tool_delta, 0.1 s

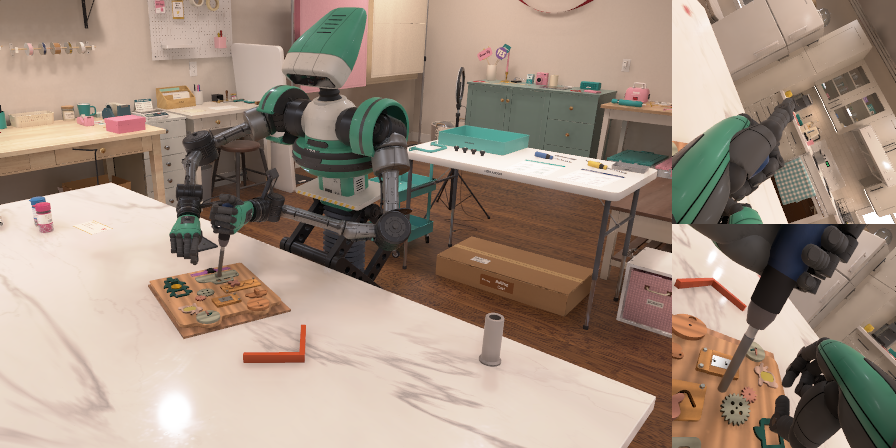R -354 619 1400, 5 94 -34, 14 -35 -93, 3, tips 17 34 106, 18 60 108, 7 44 74, -9 40 66, -21 39 60. L -322 454 1389, -95 -22 -22, -21 -9 97, 0, tips 65 -95 79, 22 -37 73, 5 -36 73, -12 -29 66, -28 -38 71. Base. Camera 713, 1 34 94, 100 -2 0

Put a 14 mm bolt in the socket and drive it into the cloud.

R500500500500500500499t500500500i500500500m500500500r500500499l500500500 L510502491493516483500t499500500i500498495m500498493r500497494l500499498
